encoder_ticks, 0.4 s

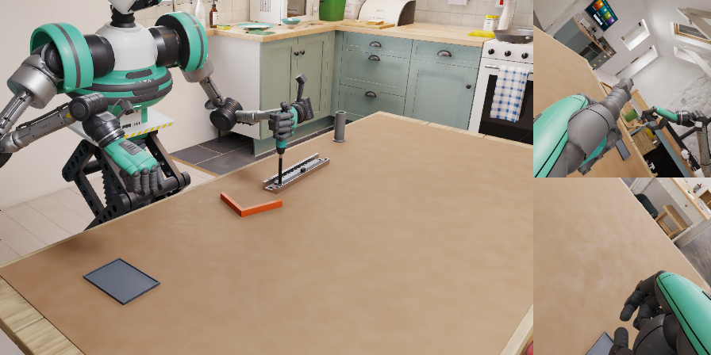R joints 25 55 -7 117 59 -79 8, 497 -285 174, 0 0 -100, 94 35 0, 1, tips 17 35 106, 18 59 108, 6 43 74, -10 40 66, -21 39 59. L joints 12 26 9 101 115 -80 18, 433 167 235, -40 -92 2, -92 40 -1, 0, tips 65 -96 79, 21 -45 79, 5 -43 80, -11 -36 76, -29 -49 76. Torso joints 238. Base. Camera 1334 -843 658, -60 69 -41, 75 66 1
2332,2672,1968,3380,2716,1152,2137,1,17,35,106,18,59,108,6,43,74,-10,40,66,-21,39,59,2180,2344,2155,3199,3352,1137,2255,0,65,-96,79,21,-45,79,5,-43,80,-11,-36,76,-29,-49,76,238,0,0,2048

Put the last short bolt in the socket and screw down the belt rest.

2332,2672,1968,3380,2716,1152,2137,1,17,36,106,18,58,108,6,44,74,-10,40,66,-21,39,59,2178,2344,2154,3199,3349,1137,2251,0,64,-96,80,21,-44,77,5,-43,77,-11,-37,73,-29,-49,76,238,0,0,2048
